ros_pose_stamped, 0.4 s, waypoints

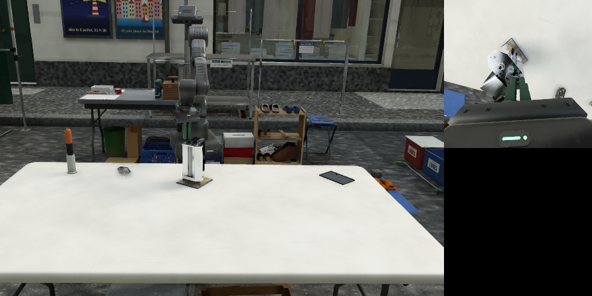R 507 -133 994, -6 -1 -100, 20 -98 0, 6. Base. Camera 2268 -432 1518, -92 25 -31, 25 97 2
pose: {position: {x: 0.5071, y: -0.1327, z: 0.9944}, orientation: {x: 0.994, y: 0.102, z: -0.030, w: 0.001}}
gripper: {position: 0.0061}
base: {forward: 0.0000, left: 0.0000, turn_left: 0.000}

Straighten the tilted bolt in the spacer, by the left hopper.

pose: {position: {x: 0.5059, y: -0.1338, z: 0.9949}, orientation: {x: 0.994, y: 0.102, z: -0.030, w: 0.001}}
gripper: {position: 0.0041}
base: {forward: 0.0000, left: -0.0001, turn_left: 0.000}
